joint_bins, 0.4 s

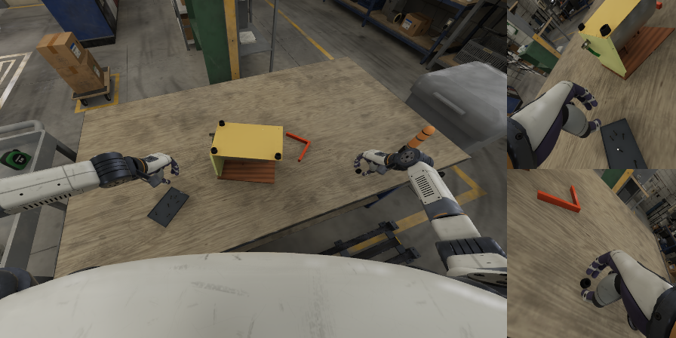R joints 16 44 -11 64 70 -50 -41, 552 -481 28, 0 0 -100, 94 34 0, 32, tips 15 23 125, 23 70 126, 7 70 125, -10 40 66, -21 39 60. L joints 58 77 -91 120 38 -35 46, 450 300 141, 0 0 -100, -94 34 0, 26, tips 15 -26 124, 24 -67 126, 7 -67 125, -10 -40 66, -21 -39 59. Torso joints 782. Base. Head 0 58. Camera 119 0 719, 53 0 -85, 0 -100 0

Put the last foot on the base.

129 125 127 122 129 131 123 85 128 128 128 128 128 128 128 128 128 128 128 128 128 128 128 128 128 128 128 128 128 128 68 128 128 128 128 128 128 128 128 128 128 128 128 128 128 128 128 128 128 128 128 128
